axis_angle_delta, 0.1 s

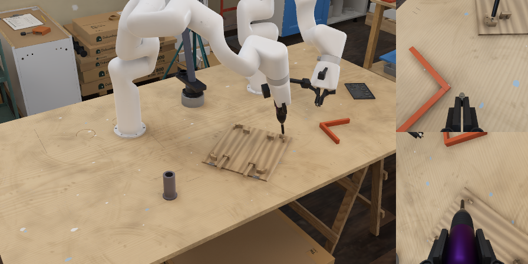R 473 72 187, -20 36 -91, 88 -34 -33, 35. L 402 348 96, 29 -50 -82, -86 -50 0, 2. Camera 1516 -924 983, -71 45 -54, 53 85 0

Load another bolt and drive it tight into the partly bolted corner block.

right position: 0.0 0.0 0.2; rotation: 0.86 0.51 -0.02 0.1; gripper: 0.0
left position: 0.0 -0.1 0.1; gripper: 0.2
